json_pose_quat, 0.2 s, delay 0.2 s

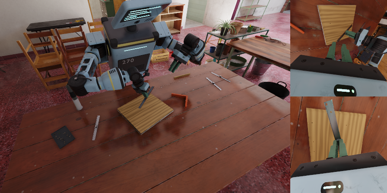R 398 -34 134, 1 36 -93, 84 50 20, 7. L 404 156 290, 0 -57 -82, 0 -82 57, 19. Base. Camera 1071 -325 766, -69 29 -66, 41 91 -3
{"right": {"position": [0.398, -0.034, 0.134], "rotation": [0.083, -0.471, -0.863, -0.160], "gripper": 0.007}, "left": {"position": [0.404, 0.156, 0.290], "rotation": [0.301, 0.954, -0.002, -0.001], "gripper": 0.019}, "base": [0.000, 0.000, 0.000]}

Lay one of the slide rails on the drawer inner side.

{"right": {"position": [0.386, -0.063, 0.115], "rotation": [0.030, -0.263, -0.958, -0.111], "gripper": 0.000}}
